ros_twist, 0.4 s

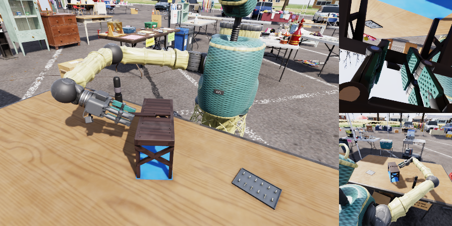R 784 -221 182, -42 81 -41, -89 -45 0, 33. Base. Camera 1244 162 564, -77 -36 -53, -45 89 5

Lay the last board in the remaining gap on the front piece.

twist: {linear: {x: -0.002, y: 0.004, z: -0.028}, angular: {x: 0.70, y: 0.34, z: 0.00}}
gripper: {position: 0.033}
cmd_vel: {linear: {x: 0.000, y: 0.000}, angular: {z: 0.000}}
